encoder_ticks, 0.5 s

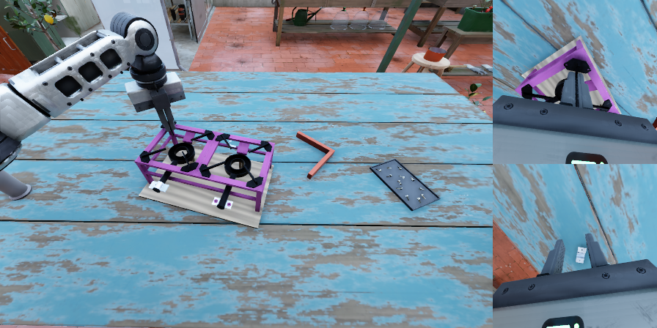R joints -42 73 44 75 85 -92 80, 256 -626 57, -1 14 -99, 96 -28 -5, 36. L joints 73 33 -64 78 72 -102 -111, 532 202 124, 1 0 -100, 49 -87 0, 2. Torso joints 350. Base. Head 0 50. Camera 117 0 459, 64 0 -77, 0 -100 0
1571,2876,2553,2906,3011,1003,2955,36,2880,2423,1315,2934,2868,884,789,2,350,0,0,2048,2047,2616

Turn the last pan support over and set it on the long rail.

1578,2867,2537,2857,2927,1069,3147,36,2880,2422,1315,2934,2868,884,789,0,350,0,0,2048,2047,2616
